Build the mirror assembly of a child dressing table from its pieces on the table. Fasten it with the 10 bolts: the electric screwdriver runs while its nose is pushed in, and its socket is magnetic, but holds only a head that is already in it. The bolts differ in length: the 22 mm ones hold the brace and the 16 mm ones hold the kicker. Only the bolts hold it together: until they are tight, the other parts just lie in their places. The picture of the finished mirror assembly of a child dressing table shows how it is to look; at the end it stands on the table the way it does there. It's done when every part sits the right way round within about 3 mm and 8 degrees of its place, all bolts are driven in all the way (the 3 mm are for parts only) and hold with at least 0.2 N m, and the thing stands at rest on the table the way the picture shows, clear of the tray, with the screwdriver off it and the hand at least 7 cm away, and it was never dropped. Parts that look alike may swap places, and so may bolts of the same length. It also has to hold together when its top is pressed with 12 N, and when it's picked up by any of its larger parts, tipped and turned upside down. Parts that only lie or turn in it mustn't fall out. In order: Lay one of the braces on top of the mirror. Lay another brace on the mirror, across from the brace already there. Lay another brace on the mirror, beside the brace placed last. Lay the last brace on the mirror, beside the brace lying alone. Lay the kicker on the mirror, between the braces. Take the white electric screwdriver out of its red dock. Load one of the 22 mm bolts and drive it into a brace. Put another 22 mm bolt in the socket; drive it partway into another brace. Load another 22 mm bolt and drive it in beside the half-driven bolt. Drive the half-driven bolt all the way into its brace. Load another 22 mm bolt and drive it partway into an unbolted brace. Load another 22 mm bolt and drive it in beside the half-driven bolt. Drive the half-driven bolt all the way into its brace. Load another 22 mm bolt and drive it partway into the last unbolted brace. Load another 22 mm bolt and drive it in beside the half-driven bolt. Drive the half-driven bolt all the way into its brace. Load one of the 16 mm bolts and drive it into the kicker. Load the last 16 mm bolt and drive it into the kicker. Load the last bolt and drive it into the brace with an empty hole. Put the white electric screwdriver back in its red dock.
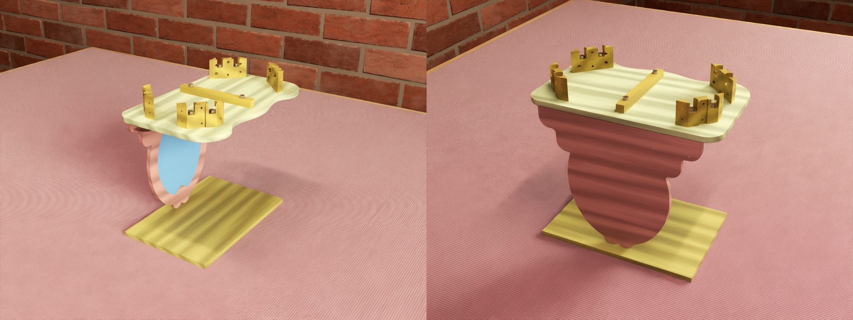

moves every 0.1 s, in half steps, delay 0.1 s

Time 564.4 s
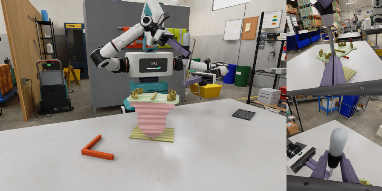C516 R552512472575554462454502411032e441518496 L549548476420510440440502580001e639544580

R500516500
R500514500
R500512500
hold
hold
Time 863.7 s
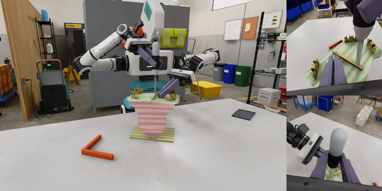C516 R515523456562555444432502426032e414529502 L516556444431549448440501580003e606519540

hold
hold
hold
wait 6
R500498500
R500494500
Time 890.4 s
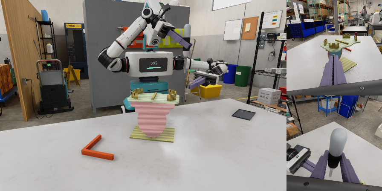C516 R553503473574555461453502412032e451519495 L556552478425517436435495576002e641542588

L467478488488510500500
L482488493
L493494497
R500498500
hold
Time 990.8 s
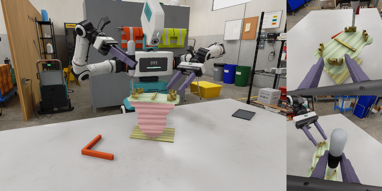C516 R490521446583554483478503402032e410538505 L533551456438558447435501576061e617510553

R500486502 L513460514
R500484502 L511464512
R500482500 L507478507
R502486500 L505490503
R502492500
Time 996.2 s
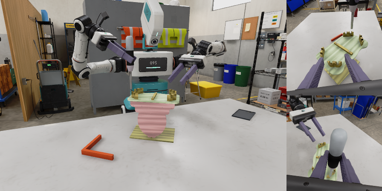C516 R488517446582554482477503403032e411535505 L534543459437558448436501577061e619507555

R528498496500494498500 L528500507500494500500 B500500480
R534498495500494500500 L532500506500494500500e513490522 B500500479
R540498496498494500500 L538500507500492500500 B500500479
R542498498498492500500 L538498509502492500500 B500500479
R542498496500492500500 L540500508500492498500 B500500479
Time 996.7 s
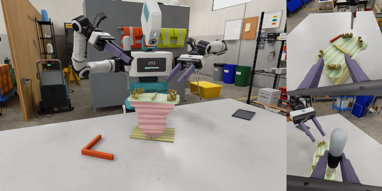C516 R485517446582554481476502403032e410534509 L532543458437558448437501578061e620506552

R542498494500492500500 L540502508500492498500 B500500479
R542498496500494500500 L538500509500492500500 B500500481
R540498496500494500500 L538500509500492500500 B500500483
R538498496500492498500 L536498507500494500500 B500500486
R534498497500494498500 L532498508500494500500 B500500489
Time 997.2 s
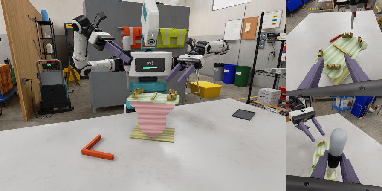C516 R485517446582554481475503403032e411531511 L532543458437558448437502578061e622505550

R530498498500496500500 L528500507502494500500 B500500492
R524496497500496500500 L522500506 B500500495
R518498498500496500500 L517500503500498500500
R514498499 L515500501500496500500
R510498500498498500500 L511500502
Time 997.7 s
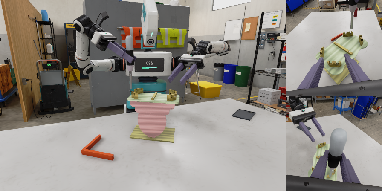C516 R488517446582554483478503403032e414530511 L535543459438558448436501577061e625506551

R508498500 L505500503
R504498499
R500498500
hold
hold
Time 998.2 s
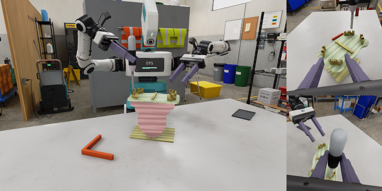C516 R490516446582554483479502402032e416529511 L536543459439558447435501576061e625506553

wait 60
L500500500500500500464
L500500500500498500500
L500498498500494500500
L499500494500480500500
L498502490498466500500
L496500491498460500500
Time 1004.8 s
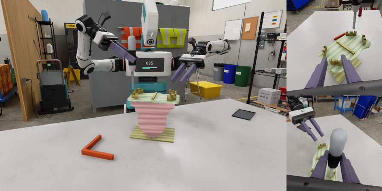C516 R490517446582554483478502402032e416529511 L536543458443558443430501571030e624503553

L498498490498460500500e449426508
L500498490498460500500e456456494
L499500486498452500500e456476476
L501498484498444500500
L499496484496438501500
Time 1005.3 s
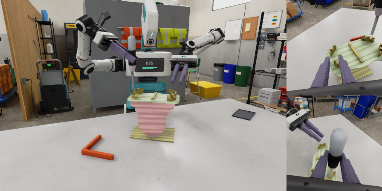C516 R490517446582554483478502402032e416529511 L535543455469557424408502539025e612488553

L499494486496436501500
R500500500 L500498490496438501500e388470461
R500504502 L502502491496438501500
R498506502 L501502494496442501500
R498508502 L499504496498446500500
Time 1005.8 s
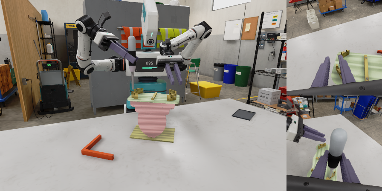C516 R490517446582554483478502402032e415530511 L535542451517554418402502481025e585480542

R500508502 L500510498498460500500
R500506500 L498518500498478500500e453508487
L500516502500490500500
R498500502 L500508500
L500504500
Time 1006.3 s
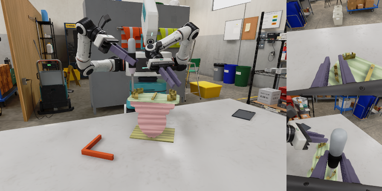C516 R490519446582554483478502402032e415532511 L535545450542553427413501451025e567482536

hold
hold
hold
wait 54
L500502500498500500500
R500500502 L500504502496500499500
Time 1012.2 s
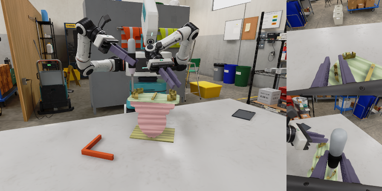C516 R490519446582554483478502402032e414532511 L534546450542554427413501451025e567483536

R500502502 L500508502495502497500
R500502500 L500508500495502497500
L498512500495500497500
R500500500 L498512500493500497500
L500512502
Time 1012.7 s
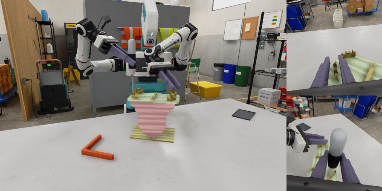C516 R490520446582554483478502402032e414532511 L534549450542549424412501452025e566483535

L500514502
L500518500
L500518500
R498498500 L502518500500500498500
L502516500
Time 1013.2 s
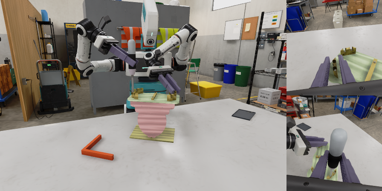C516 R490520446582554483478502402032e414532511 L534553450542548423412501452025e564485534

L500510500
L500504502
R500500500
R500502500
R500504500
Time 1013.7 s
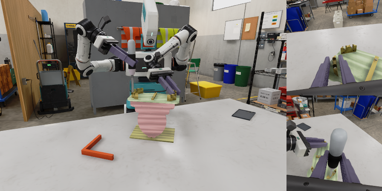C516 R490520446582554483478502402032e414532511 L535555451543547423412501452025e564486533

R500502500
R500502500
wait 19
R500498502
hold
hold
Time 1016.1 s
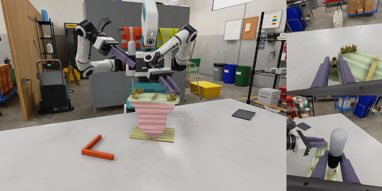C516 R490521446582554483478502402032e414533511 L535555451543547423412501452025e564486533

R500498500
hold
L500500500500500500474
hold
hold
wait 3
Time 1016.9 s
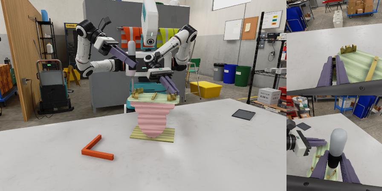C516 R490521446582554483478502402032e414533511 L534555450543547423412501452009e564486533

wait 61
L500500502500498500500
hold
L500500502500496500500
hold
L502500502500496500500
L502500500500494500500
hold
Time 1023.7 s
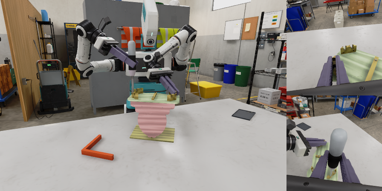C516 R490521446582554483478502402032e414533511 L534555451544547424413501451009e563486533

L502500500500494500500
hold
L502500500500494500500
hold
L502500500500494500500
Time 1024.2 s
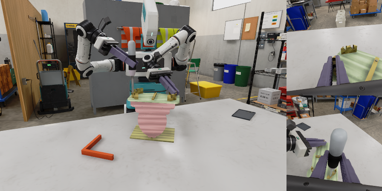C516 R490521446582554483478502402032e414533512 L535555451546548425414501448009e562487533

L504500499
L504500499500494500500
hold
hold
hold
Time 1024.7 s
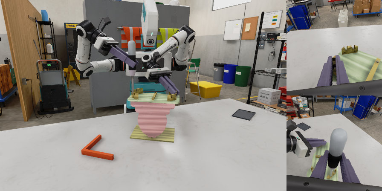C516 R490521446582554483478502402032e414533512 L535555451548548426416501446009e561487532

hold
hold
hold
hold
hold
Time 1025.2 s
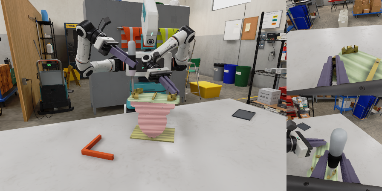C516 R490521446582554483478502402032e414533512 L535555451548548426416501446009e561487532

hold
hold
L502500500500498500500
hold
hold
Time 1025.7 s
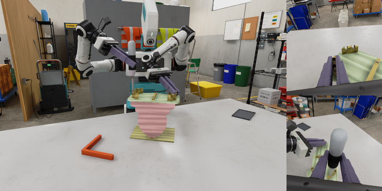C516 R490521446582554483478502402032e414533512 L535555451548548427416501446009e561487532

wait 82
L502500500500496500500
hold
hold
L502500502500496500500
hold
hold
L500500500500496500500
hold
hold
hold
hold
hold
hold
hold
hold
hold
hold
hold
hold
hold
hold
hold
hold
hold
hold
hold
hold
hold
hold
hold
hold
hold
hold
hold
hold
hold
hold
hold
hold
hold
hold
hold
hold
hold
hold
hold
hold
hold
hold
hold
hold
hold
hold
hold
hold
hold
hold
hold
hold
hold
hold
hold
hold
L502500500
hold
hold
hold
hold
hold
L502500500500496500500
hold
hold
hold
L502500500500494500500
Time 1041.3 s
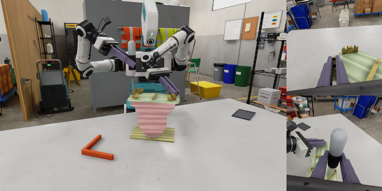C516 R490521446582554483478501402032e413534512 L535555451549548427417501444009e560488532

hold
hold
L502500500
hold
L502498502500496500500
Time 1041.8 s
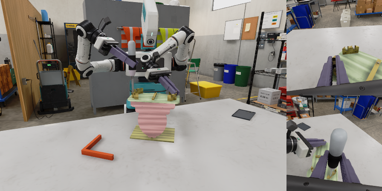C516 R490521446582554483478501402032e414533512 L535555451551548428418501443009e560488532

hold
hold
hold
hold
hold
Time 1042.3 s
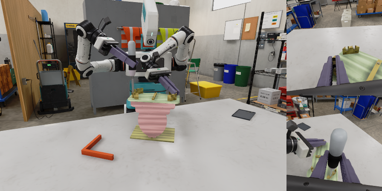C516 R490521446582554483478502402032e414533512 L535555451551548429419501442009e559488532

hold
hold
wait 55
R498496500
R500496498
L500500500
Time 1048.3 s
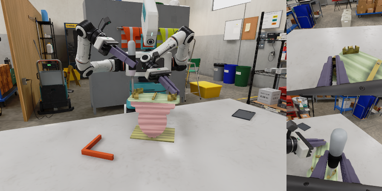C516 R490521446583554483478502402032e414533511 L535555451551548429419501442009e559488532

R502498498
hold
R502498498
R501498496
hold
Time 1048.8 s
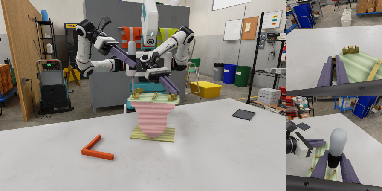C516 R490521445582554483478502402032e415533511 L535555451552548429419501442009e559488532

R501498496
R501498496
R501498496
hold
hold
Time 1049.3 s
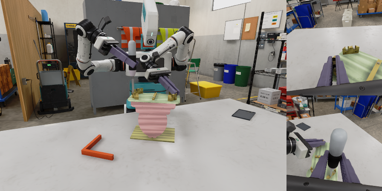C516 R490521444582555484479503402032e416532511 L535555451552548429419501441009e559488532

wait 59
R500496498
hold
hold
R502498498
R501498496
hold
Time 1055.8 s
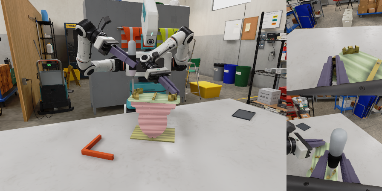C516 R490521444582555484479503402032e416532511 L535555451553548430419501441009e559488532

R499498496
R499498494
hold
hold
hold
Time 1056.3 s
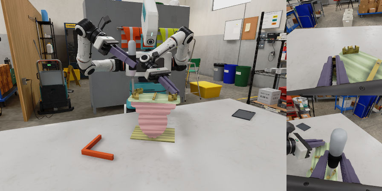C516 R490521443582555484479504402032e417531510 L535555451553548430420501440009e558489531

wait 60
R501498496
hold
R502500498
R502500498
hold
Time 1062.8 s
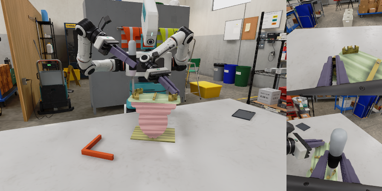C516 R491521443582555484479503402032e417531510 L535555451553548430420501440009e558489531

hold
R502498498
hold
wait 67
R498498500
R498498502
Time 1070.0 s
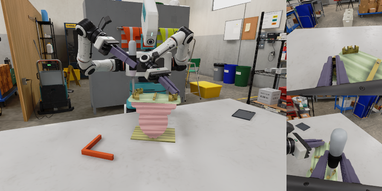C516 R491521443582555484479503402032e417531510 L535555451553548430420501440009e558489531

R499498504
R499498504
R499498504
hold
hold
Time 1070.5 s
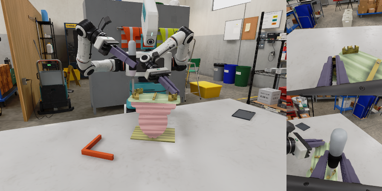C516 R491521444582554483478502402032e416532511 L535555451552548429419501441009e559488532

L500498500500502500517
hold
hold
hold
hold
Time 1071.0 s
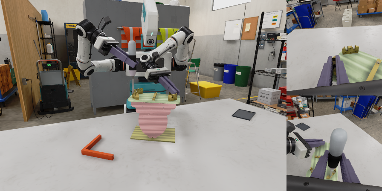C516 R491521444582554483478502402032e416532511 L535555451552548429419501441017e559488532

hold
hold
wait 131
R500494500
R500490500
R500486502
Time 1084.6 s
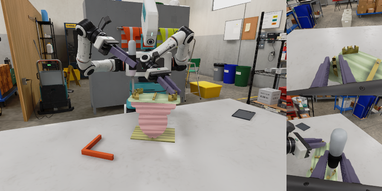C516 R491521444582554483478502402032e416532511 L535555451552548429419501442026e559488532

R498486500
R498486500
R500486500
R500484502
R498486500
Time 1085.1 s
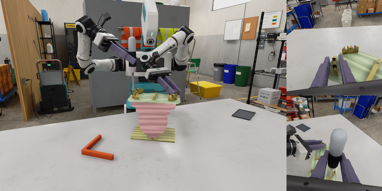C516 R491517444582554483479502402032e417529510 L535555451552548429419501442026e559488532

R498490500
R500494500
hold
hold
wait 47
R500494502 L500498500
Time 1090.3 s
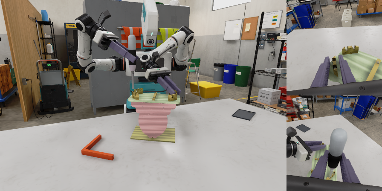C516 R490516444582554483478502402032e417528510 L535555451552548429419501442026e559488532

R500486502 L500488500
R500478500 L500476500
R500468500 L500468500
R500460500 L500462498
R498462500 L502458500e503482516
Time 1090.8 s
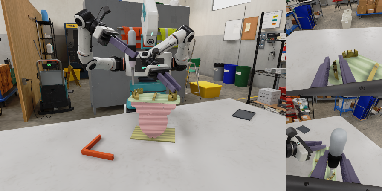C516 R490510444582554483479502402032e419524510 L535549451552548429419501442026e560487533

R500470500 L502458500500500500482
R500480500 L504462501
R500488500 L509470502
L520484508502500502500
L531498514505498503500
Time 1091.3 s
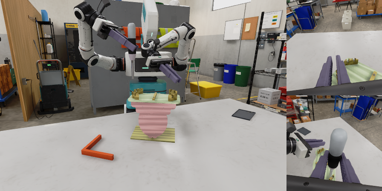C516 R490504444582554483478502402032e422518510 L537540451552548429419501442006e562482537

L552512524509496506500
L571526537514496509500
L580534543517496513500
L582538543517494513500e582496524
L582536543519494513500
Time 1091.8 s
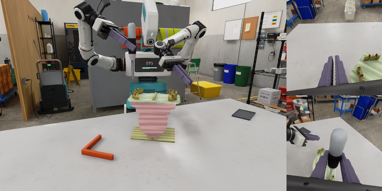C516 R490505444582554483479502402032e422518510 L554545460549560437420501440006e579480540

L580534543519494513500
L582536545519492513500
L585536546518494511500
L587536546519494513500e596542532
L587536546519494513500e598556533
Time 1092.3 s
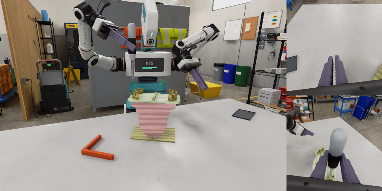C516 R490505444582554483479502402032e422518510 L577555472544575451423502436006e602483549

L587538546518494511500e591562537
L585536546518494511500
L582536545519494513500e570562545
L582536545519492513500
L584536544518492511500
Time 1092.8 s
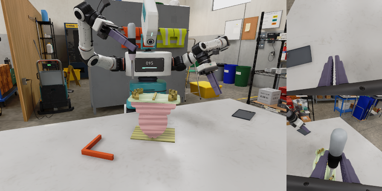C516 R490505444582554483478502402032e422518510 L600565485535588467426504433006e627500561

L585534546516494511500e545556552
L585532546517494513500e543564551
L585534548519494513500
L583534549518494511500
L581532549518494511500
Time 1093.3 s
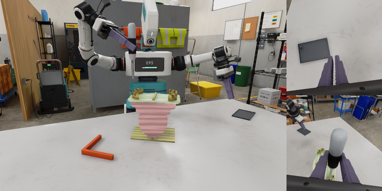C516 R490505444582554483478502402032e422518510 L624575498525595484429507429006e639516575

L583530549518494511500
L585528548518494511500
L583530547516494511500
L580532545516496511500
L571536539516496509500
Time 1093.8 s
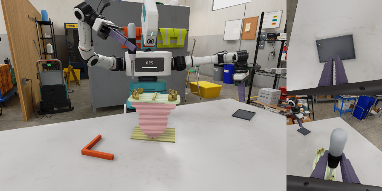C516 R490505444582554483478502402032e422518510 L646583511514599502432511427006e642525584

L559540531514496507500
L541540520509496504500
L522540510
L507530503
L502514500
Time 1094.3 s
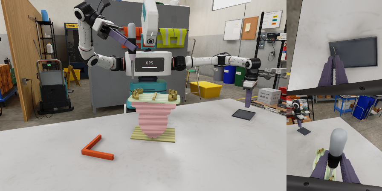C516 R490505444582554483478502402032e422518510 L658594517508599511433514427006e643528585

L500504500
hold
hold
hold
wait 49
L502504498
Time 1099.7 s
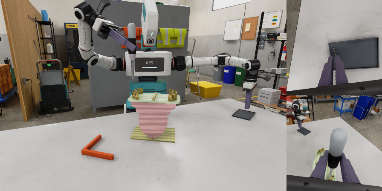C516 R490505444582554483478502402032e422518510 L658595517509599511433514427006e643528585

L507510493
L510516490
L510522490e499506486
L507520493
L504516497
